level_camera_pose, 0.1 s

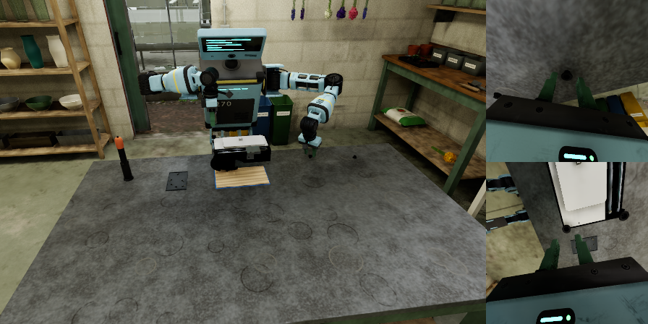R -142 554 1212, 1 100 -1, 14 -1 -99, 31. L 369 799 1338, 20 95 25, -78 0 62, 37. Base. Camera 1593, 0 54 84, 100 0 0
R465638553501600499514499401031 L592700585520595525422500562037 B500500500

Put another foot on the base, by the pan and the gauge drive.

L593702585520595525422500562037
